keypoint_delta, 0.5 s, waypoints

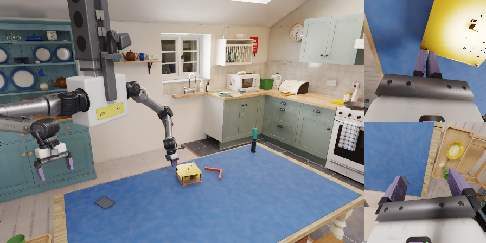R -493 459 795, 13 98 -12, -67 0 -74, 94. L -62 814 1498, 19 98 9, 45 -1 -89, 8. Base. Camera 912, 0 31 95, 100 1 0

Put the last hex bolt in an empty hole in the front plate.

R500500500 L508502505482503500489503485 B500500500
